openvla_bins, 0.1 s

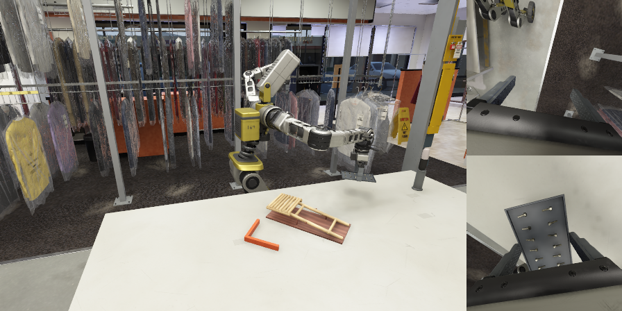R 618 94 1276, 1 94 34, -31 33 -89, 96. L 385 -487 1977, 1 94 34, -25 -32 91, 110. Base. Camera 630, -2 -94 -34

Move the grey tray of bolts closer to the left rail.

128 128 129 128 128 128 199 128 128 128 128 128 128 255 108 128 128
